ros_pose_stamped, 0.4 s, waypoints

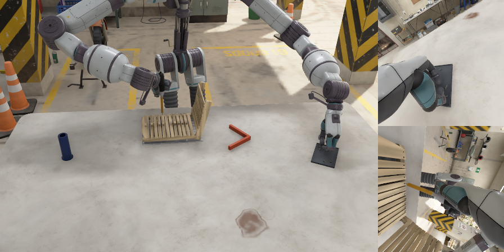R 278 -191 168, 7 90 -43, -99 1 -14, 0, tips 86 117 98, 31 58 100, 7 49 87. L 807 277 23, -11 -7 -99, -91 41 7, 2, tips 24 -42 133, 27 -74 135, 9 -55 93. Base. Camera 1711 -815 966, -75 37 -54, 44 90 0
right_pose: {position: {x: 0.2784, y: -0.1906, z: 0.1682}, orientation: {x: -0.620, y: 0.577, z: 0.330, w: 0.417}}
right_gripper: {position: 0.0000}
right_thumb: {thumb_x: 0.0859, thumb_y: 0.1167, thumb_z: 0.0975}
right_index: {index_x: 0.0311, index_y: 0.0582, index_z: 0.1004}
right_middle: {middle_x: 0.0068, middle_y: 0.0489, middle_z: 0.0867}
left_pose: {position: {x: 0.8070, y: 0.2774, z: 0.0227}, orientation: {x: 0.544, y: -0.837, z: -0.001, w: 0.063}}
left_gripper: {position: 0.0019}
left_thumb: {thumb_x: 0.0238, thumb_y: -0.0422, thumb_z: 0.1334}
left_index: {index_x: 0.0266, index_y: -0.0745, index_z: 0.1352}
left_middle: {middle_x: 0.0089, middle_y: -0.0546, middle_z: 0.0926}
base: {forward: 0.0000, left: 0.0000, turn_left: 0.000}

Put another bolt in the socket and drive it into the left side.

right_pose: {position: {x: 0.2784, y: -0.1887, z: 0.1680}, orientation: {x: -0.618, y: 0.581, z: 0.329, w: 0.414}}
right_thumb: {thumb_x: 0.0833, thumb_y: 0.1176, thumb_z: 0.0983}
right_index: {index_x: 0.0315, index_y: 0.0581, index_z: 0.0968}
right_middle: {middle_x: 0.0074, middle_y: 0.0511, middle_z: 0.0809}
left_pose: {position: {x: 0.8070, y: 0.2775, z: 0.0227}, orientation: {x: 0.544, y: -0.837, z: -0.001, w: 0.063}}
left_gripper: {position: 0.0018}
left_thumb: {thumb_x: 0.0238, thumb_y: -0.0417, thumb_z: 0.1334}
left_index: {index_x: 0.0266, index_y: -0.0742, index_z: 0.1352}
left_middle: {middle_x: 0.0088, middle_y: -0.0546, middle_z: 0.0921}
base: {forward: 0.0002, left: -0.0007, turn_left: 0.001}
